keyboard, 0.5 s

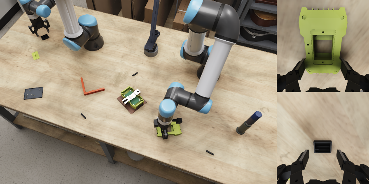R -708 1167 1192, 0 100 0, 83 0 55, 68. L 124 1197 456, 0 100 0, 12 0 -99, 79. Camera 1221, -1 86 51, 100 1 0

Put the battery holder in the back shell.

L> a15 r52 w16 e8 x9
